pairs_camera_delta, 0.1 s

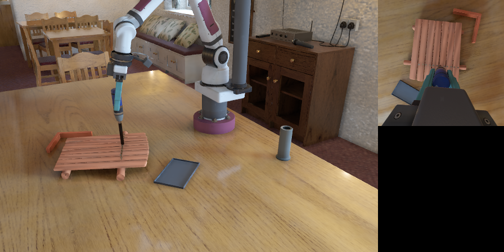R -236 -70 1071, -18 91 38, -13 -41 90, 30. Camera 550, -1 -91 -41

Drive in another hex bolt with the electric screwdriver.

position x=-1 y=+4 z=+2 rotation rx=-0.1 ry=+0.0 rz=+0.2 grip=-10
